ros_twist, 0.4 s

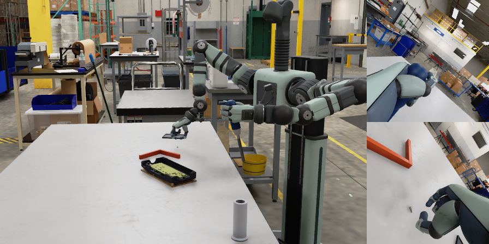R 406 -327 37, 8 -3 -100, 94 -32 9, 6, tips 15 26 90, 15 53 92, 6 36 62, -8 34 55. L 566 335 322, 34 -94 1, -94 -34 0, 0, tips 30 -54 86, 16 -29 65, 5 -27 63, -7 -23 59. Base. Camera 1300 1561 589, -43 -88 -22, -90 44 -1

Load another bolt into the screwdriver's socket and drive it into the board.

right_twist: {linear: {x: 0.003, y: 0.005, z: -0.001}, angular: {x: 0.01, y: 0.01, z: 0.72}}
right_gripper: {position: 0.006}
right_thumb: {thumb_x: 0.000, thumb_y: 0.000, thumb_z: 0.000}
right_index: {index_x: 0.000, index_y: 0.000, index_z: 0.000}
right_middle: {middle_x: 0.000, middle_y: 0.000, middle_z: 0.000}
right_ring: {ring_x: 0.000, ring_y: 0.000, ring_z: 0.000}
left_twist: {linear: {x: 0.000, y: -0.001, z: 0.001}, angular: {x: 0.00, y: 0.00, z: 0.00}}
left_gripper: {position: 0.000}
left_thumb: {thumb_x: 0.000, thumb_y: 0.000, thumb_z: 0.000}
left_index: {index_x: 0.000, index_y: 0.000, index_z: 0.000}
left_middle: {middle_x: 0.000, middle_y: 0.000, middle_z: 0.000}
left_ring: {ring_x: 0.000, ring_y: 0.000, ring_z: 0.000}
cmd_vel: {linear: {x: 0.000, y: 0.000}, angular: {z: 0.000}}
